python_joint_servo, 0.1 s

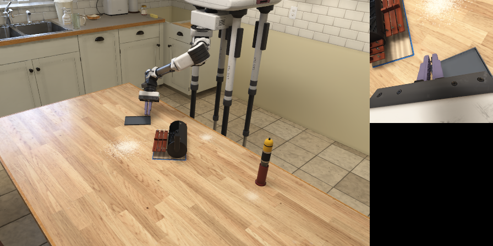R joints -48 100 122 131 137 89 -136, 683 50 74, 50 47 -73, 68 -74 0, 6. Torso joints 662. Base. Camera 1571 1298 891, -60 -63 -50, -74 67 4
arm.servo_j([-0.836, 1.751, 2.127, 2.280, 2.395, 1.546, -2.372])
arm.gripper.move(0.006)
torso.move(0.662)
base.move(0.000, 0.000, 0.000)

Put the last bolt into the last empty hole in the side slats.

arm.servo_j([-0.954, 1.822, 2.122, 2.295, 2.414, 1.325, -2.182])
arm.gripper.move(0.004)
